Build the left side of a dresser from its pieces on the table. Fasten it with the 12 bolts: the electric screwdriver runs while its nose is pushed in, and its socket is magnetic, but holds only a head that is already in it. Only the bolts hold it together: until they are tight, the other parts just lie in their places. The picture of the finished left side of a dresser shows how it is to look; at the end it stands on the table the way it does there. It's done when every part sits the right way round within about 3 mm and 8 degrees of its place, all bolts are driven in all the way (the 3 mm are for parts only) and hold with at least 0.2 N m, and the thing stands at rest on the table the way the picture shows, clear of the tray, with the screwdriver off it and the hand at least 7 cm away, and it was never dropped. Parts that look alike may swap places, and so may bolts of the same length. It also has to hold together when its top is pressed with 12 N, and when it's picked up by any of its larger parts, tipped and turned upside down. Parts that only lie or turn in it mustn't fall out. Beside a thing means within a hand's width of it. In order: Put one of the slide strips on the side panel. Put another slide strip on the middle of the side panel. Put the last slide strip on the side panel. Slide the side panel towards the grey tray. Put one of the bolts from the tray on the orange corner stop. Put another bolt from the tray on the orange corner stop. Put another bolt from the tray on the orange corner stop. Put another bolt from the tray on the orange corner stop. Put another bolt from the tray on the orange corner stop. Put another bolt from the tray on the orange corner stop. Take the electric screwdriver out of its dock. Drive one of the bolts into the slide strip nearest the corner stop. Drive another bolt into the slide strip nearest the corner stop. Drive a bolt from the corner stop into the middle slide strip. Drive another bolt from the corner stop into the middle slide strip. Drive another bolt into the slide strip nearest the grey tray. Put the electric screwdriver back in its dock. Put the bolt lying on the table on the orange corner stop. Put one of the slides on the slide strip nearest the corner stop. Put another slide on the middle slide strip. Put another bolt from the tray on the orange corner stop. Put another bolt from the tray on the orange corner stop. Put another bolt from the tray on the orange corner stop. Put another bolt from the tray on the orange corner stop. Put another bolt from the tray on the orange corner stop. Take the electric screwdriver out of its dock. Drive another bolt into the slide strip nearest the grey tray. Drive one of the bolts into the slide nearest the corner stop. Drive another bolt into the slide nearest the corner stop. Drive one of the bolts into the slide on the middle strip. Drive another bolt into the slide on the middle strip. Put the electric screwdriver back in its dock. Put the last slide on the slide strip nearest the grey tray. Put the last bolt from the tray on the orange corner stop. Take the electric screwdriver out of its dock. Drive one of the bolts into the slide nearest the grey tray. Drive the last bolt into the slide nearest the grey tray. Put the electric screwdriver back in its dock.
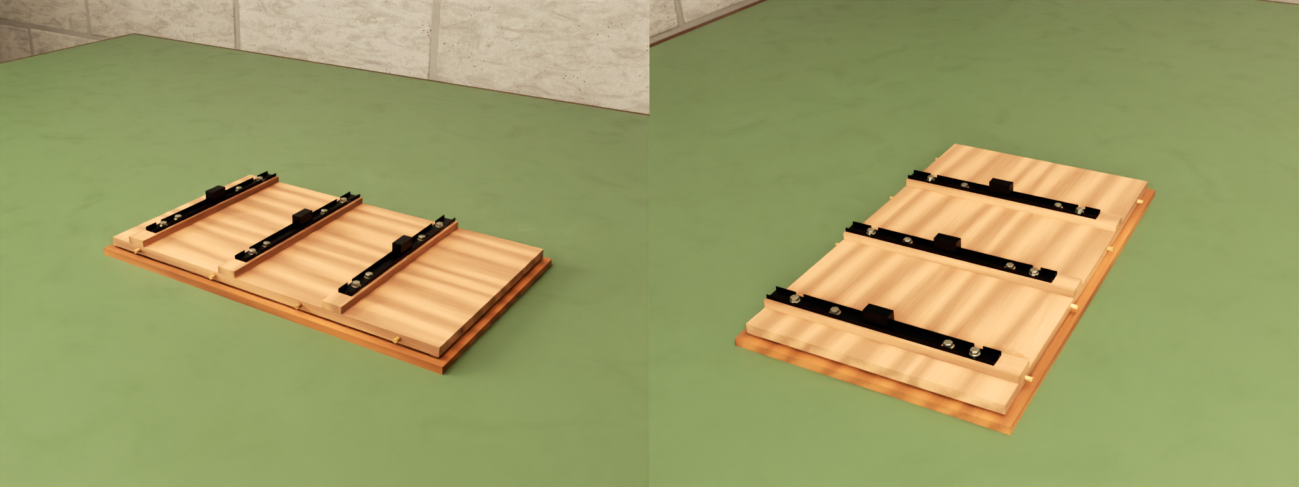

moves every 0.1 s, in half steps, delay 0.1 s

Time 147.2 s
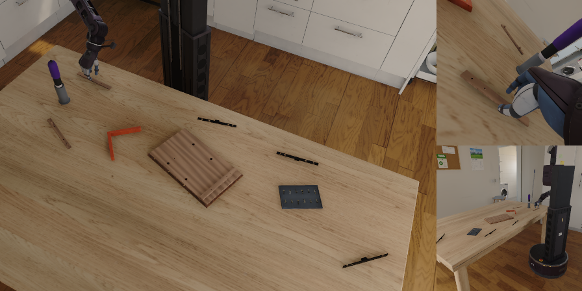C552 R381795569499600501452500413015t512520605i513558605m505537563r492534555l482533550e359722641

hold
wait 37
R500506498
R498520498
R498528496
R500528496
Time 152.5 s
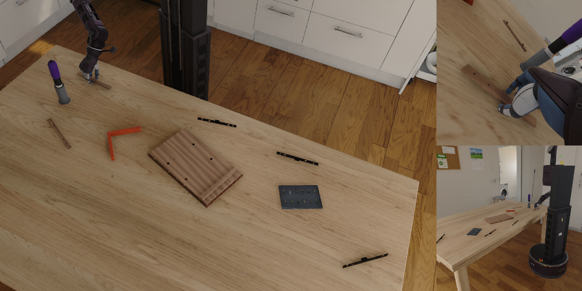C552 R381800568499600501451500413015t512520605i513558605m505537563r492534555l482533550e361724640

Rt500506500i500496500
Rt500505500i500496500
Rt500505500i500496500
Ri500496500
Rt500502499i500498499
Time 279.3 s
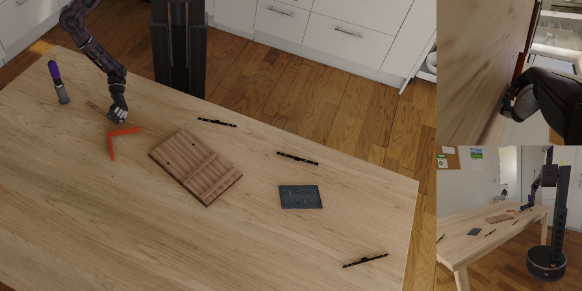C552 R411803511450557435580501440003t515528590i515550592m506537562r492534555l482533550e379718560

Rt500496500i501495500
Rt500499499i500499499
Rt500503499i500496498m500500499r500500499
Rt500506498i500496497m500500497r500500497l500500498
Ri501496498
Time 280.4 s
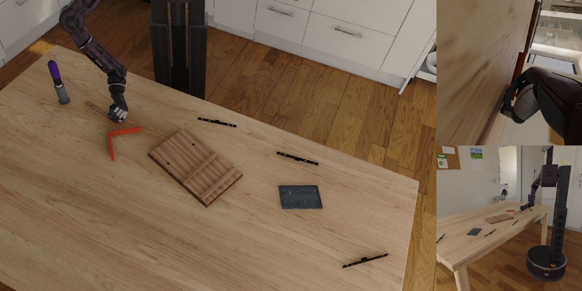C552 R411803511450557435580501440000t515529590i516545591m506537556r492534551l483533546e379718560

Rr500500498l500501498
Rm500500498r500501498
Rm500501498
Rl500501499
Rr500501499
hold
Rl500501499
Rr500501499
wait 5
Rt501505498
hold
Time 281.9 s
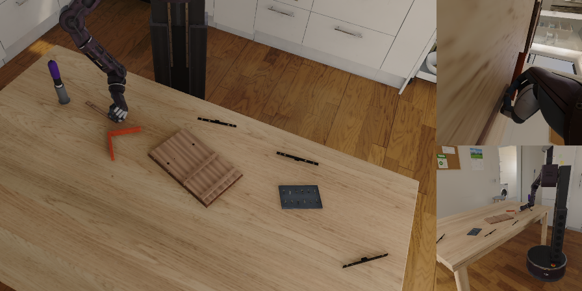C552 R411803511450557435580501440000t515529590i516545591m506538552r492536547l482535542e379718560

hold
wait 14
Ri500496499
hold
hold
Rt500504499i501496498
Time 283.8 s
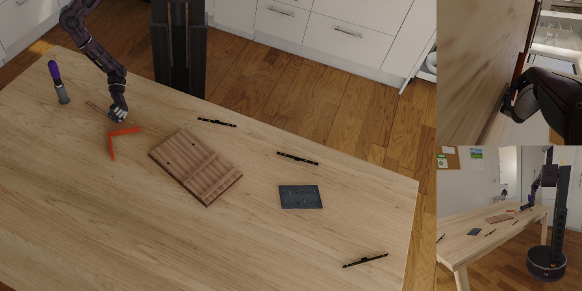C552 R411803511450557435580501440000t515532589i516543591m506538552r492536547l482535542e379718560

hold
hold
Rt500503499i500496498
hold
Rt500504499
Ri501496498
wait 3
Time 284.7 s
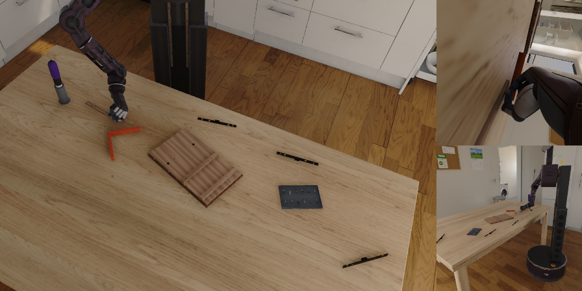C552 R411803511450557435580501440000t515533590i517542591m506538552r492536547l482535542e379718560

hold
Ri500495497
hold
hold
Rt501504498
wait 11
R502500500502500498500
R502500500500500500500
hold
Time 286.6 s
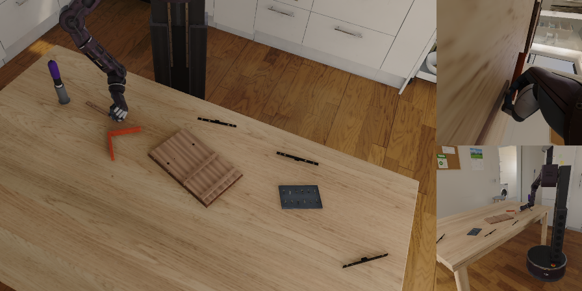C552 R411803511450558435580500440000t515533590i516542591m506538552r492536547l482535542e379718560

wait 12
Rt500501499i500500499m500500502r500499501l500499501
Rt500494501i499508500m500499506r500498505l500499502
Rt500490501i499513500m500498507l500498505
Rt500490502i499512501m499499507
Rt500494501m499500505
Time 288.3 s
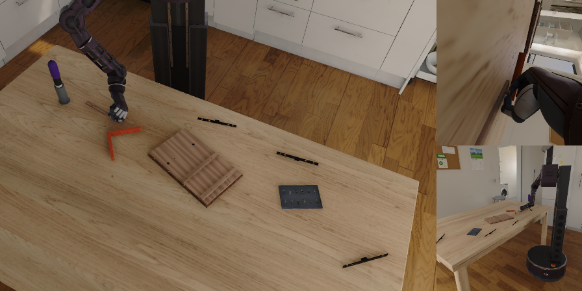C552 R411803511450557435580501440001t515529590i515548591m506537557r492534550l482534544e379718560

Rt500498500i499503500r500500502
Rl500500501
Rl500500501
Rr500500503l500500503
R502496500
R502486500
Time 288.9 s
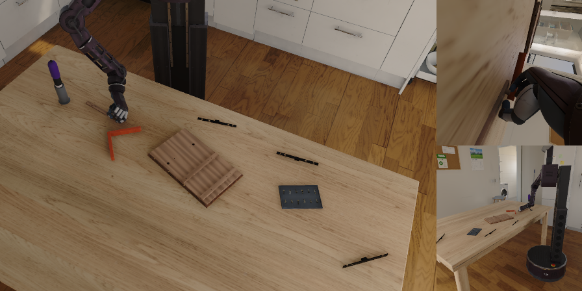C552 R411803511450557435580501440010t515523591i514556591m505537562r492534554l482533549e379718560

R500474500
R500470500
R502472500
hold
R502492500
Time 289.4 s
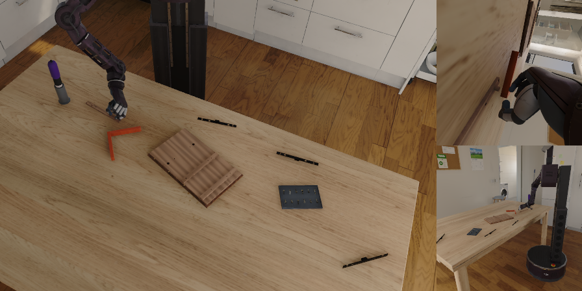C552 R411797511450557435580501440010t515523591i514556591m505537562r492534556l482533550e376715560

hold
hold
hold
R502500500
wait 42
R502502502500498500500
R505508508500494500500
R509516513500490500500
R511520515500488500500
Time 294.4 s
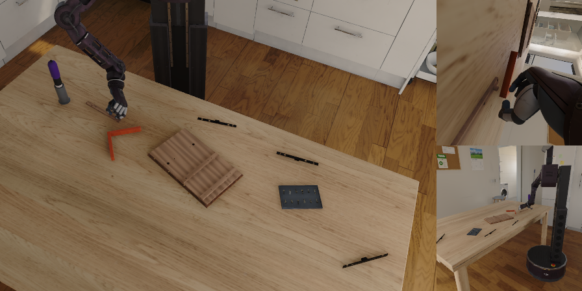C552 R411797512451557434581500441010t515523591i514556591m505537562r492534556l482533550e376715560

R509522513500490500500
R505518508500494502500
R504514504
hold
hold
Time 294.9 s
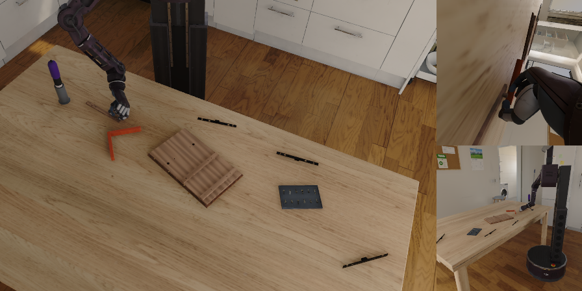C552 R413802514455556431584501446010t515523591i514556591m505537562r492534556l482533550e378717561

R502500500
hold
hold
hold
hold
hold
R500500500
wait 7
R504500500
hold
hold
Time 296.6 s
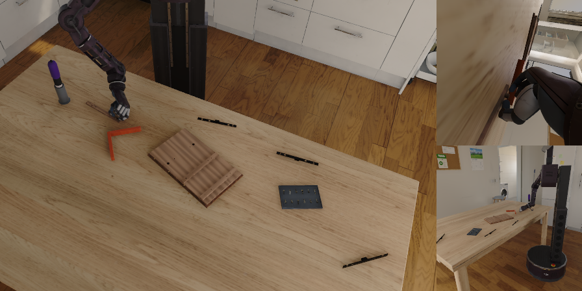C552 R413802514455557431584501446010t515523591i514556591m505537562r492534556l482533550e378718561

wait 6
R502500498
hold
R502502500
hold
hold
hold
hold
hold
R500498500t501499500
hold
hold
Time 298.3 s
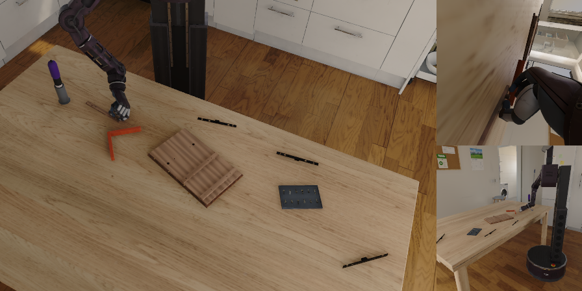C552 R413803514455557431584501446011t514523590i514556591m505537562r492534556l482533550e378718561

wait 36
Rt500505500i501495500
hold
hold
Ri500495500
Rt500501500i500495500
Rt500501500i500495500
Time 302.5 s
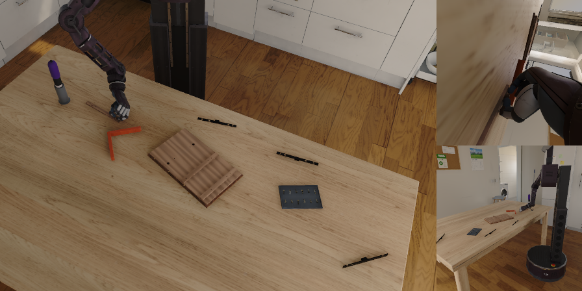C552 R413803514455557431584501446004t515527590i515551592m505537562r492534556l482533550e378718561

Rt500496500i501495500
Ri501495500
Rt500501499i500499499
Rt500506498i500497497m500500498r500500498l500500498
Rt500507498i500497497m500500497l501500498
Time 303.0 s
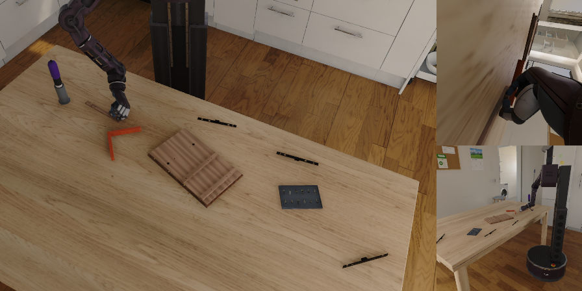C552 R413803514455557431584501446003t515525590i516545592m505536562r492534556l482533550e378718561

Rt501506498r500500497
Ri501496498m500500497l501500498
Rm500500497r500500498l500500498
Rr500500498l500500498
Rt500505498m500500497r500500498l500500498
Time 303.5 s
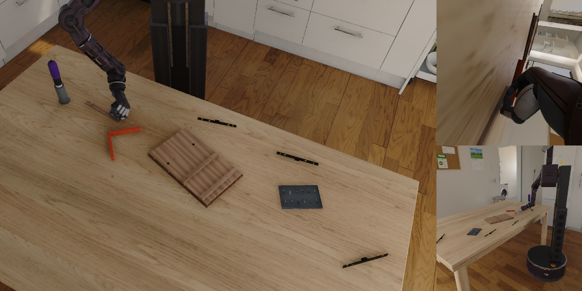C552 R413803514455557431584501446000t515529590i516545591m505537558r492534553l483533547e378718561

Rr500500498
Rm500500498r500500498l500500498
Rm500500498r500500498
Rr500500498l500500498
Rm500501498l500501499
Rr499501499l500501499
hold
Rl500501499
Rr500501499
hold
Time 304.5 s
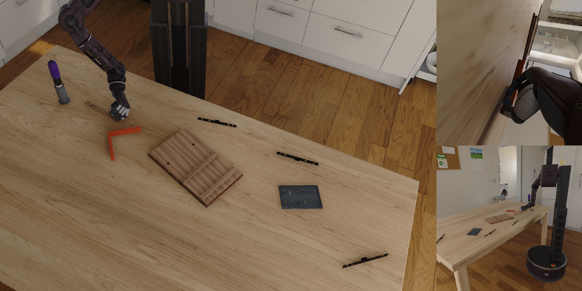C552 R413803514455557431584501446000t515529590i516545591m505538553r492535547l482535543e378718561

Rr500501499
Rr500501499
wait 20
Rt501505498
hold
R502498500502500498500
R502496498508500495500
R500496496517500491500
R498494494525500486500
R498494496530500480500
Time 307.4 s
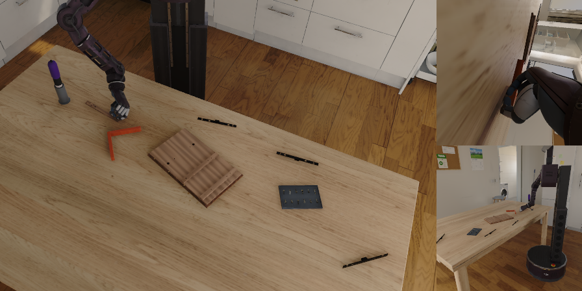C552 R413802514457561434584501446000t515529590i516546591m505538553r492536547l482535543e377716561

R498492496534500476500
R496494494536500477500
R496494494538500477500
R496496494538500477500
R494498494538500477500
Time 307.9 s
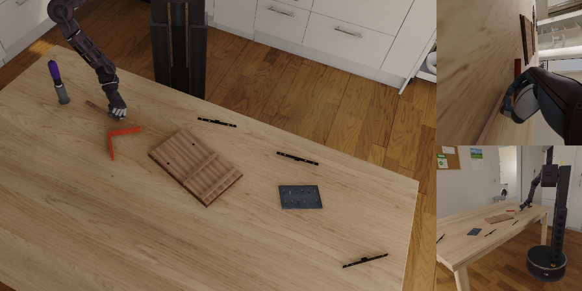C552 R413802513470584454585501447000t515529590i516546591m505538553r492536547l482535543e372708559

R496498494538500477500
R496498494536500479500
R496498494536500477500
R494500494538500477500
R494502494538500477500
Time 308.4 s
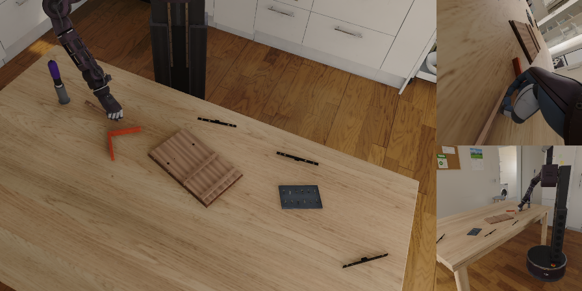C552 R412802513488598482585500447000t515529590i516545591m505538553r492536547l482535543e370704558

R496502494538500477500
R498502496536500479500
R498502494536500479500
R498502494534500478500
R496502496532500480500
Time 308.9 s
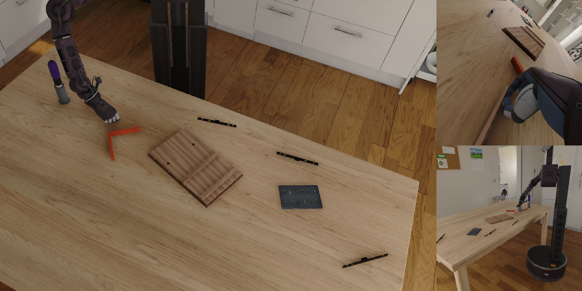C552 R411802512507599513585501447000t515529590i516545591m505538553r492536547l482535543e374708555

R496502498527500482500
R498504498525500486500i500496498
R500504498521500488500
R500502498515500491500
R502500500511500493500
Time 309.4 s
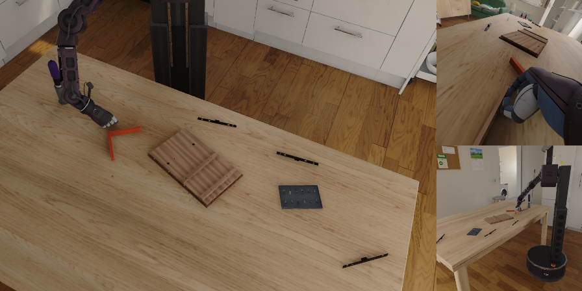C552 R410803512521591535585500447000t515529590i516545591m505538553r492536547l482535543e384715549

hold
hold
hold
R500498500
hold
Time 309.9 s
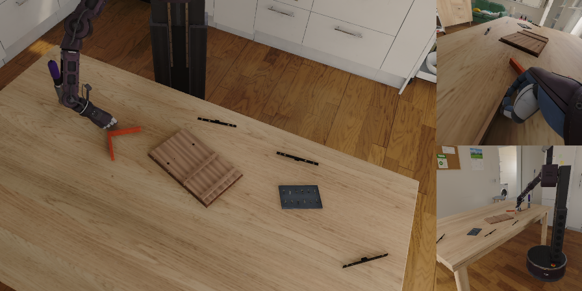C552 R411803512524589539585500447000t515529590i516545591m505538553r492536547l482535543e388717547

Rt500505498
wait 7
Rt500503499i501497499
Rt500501500i500499500
Rt500498500i500502500
Rt500496500i499504500
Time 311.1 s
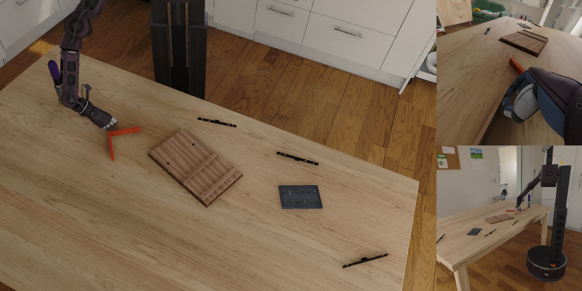C552 R410803511524589539585500447000t515529591i516546592m505538553r492536547l482535543e388717547

Rt500493500i499509500m500500501r500500501l500500501
Rt500495500i499509500m500499505r500499503l500499503
Rm500500505
Rm500500505r500498506l500498505
Rm500500505r500500504l500500503
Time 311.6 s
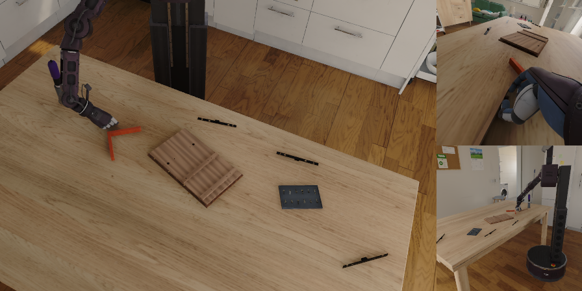C552 R410803511524589539585500447011t515523590i515555591m505537557r492535550l482534545e388717547

Rr500500503
R502494502m500499503r500500502l500500501
R502482502m500500502r500499502l501499502
R502470502r500499502
R502468502
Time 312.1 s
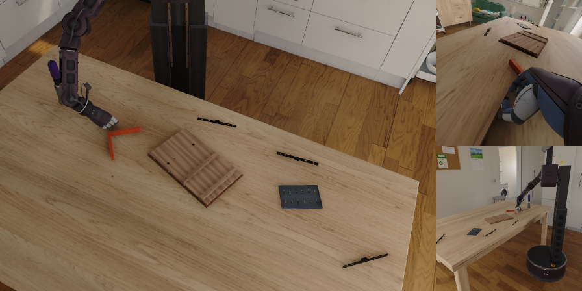C552 R410801511524589539585500447011t515523590i515556591m505536562r492534555l482533549e387716548

R502472502
hold
R502492500
hold
hold
hold
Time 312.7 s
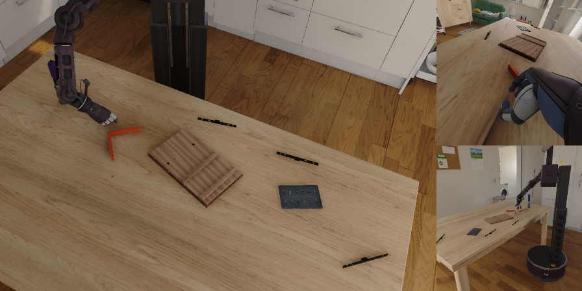C552 R410797511524589539585500447011t515523590i515556591m505537562r492534555l482533550e381711549

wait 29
R502488502
R502476502
R502464502
R502460500
R502460500
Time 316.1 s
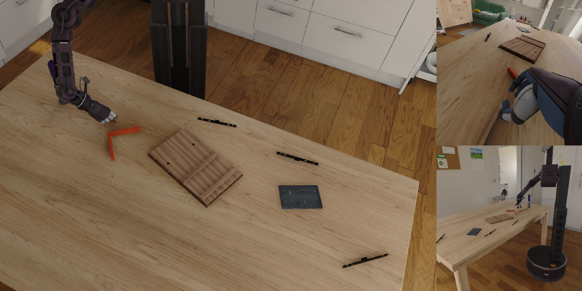C552 R411793512524589539585500447011t515523590i515556591m505537562r492534555l482533550e378708549

R500466500
R500478502
hold
hold
hold
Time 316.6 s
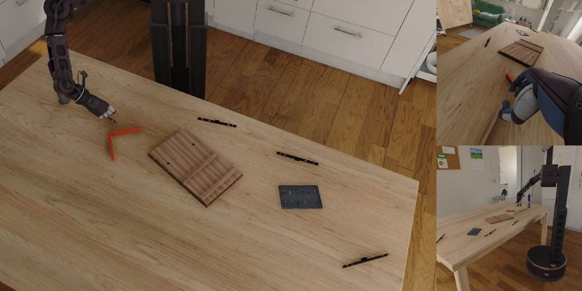C552 R410787512524589539585500447011t515523590i515556591m505537562r492534555l482533550e374703551

hold
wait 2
B502502505
B505507518
B509513534
B513519550
